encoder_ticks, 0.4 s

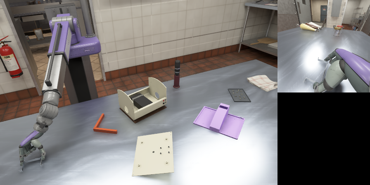R joints 13 69 236 -49 -42 121, 821 -271 20, 56 -2 -83, -5 -100 -1, 44, tips 15 3 122, 15 91 122, 7 33 70, -8 28 64, -17 31 57. Torso joints 692. Base. Camera 1535 34 711, -80 26 -53, 34 94 -6
2201,2838,236,1488,1572,3425,44,15,3,122,15,91,122,7,33,70,-8,28,64,-17,31,57,692,0,0,2048

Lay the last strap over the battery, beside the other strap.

2193,2859,241,1459,1536,3220,29,15,16,122,15,80,124,7,33,70,-8,28,63,-16,30,58,692,0,0,2048
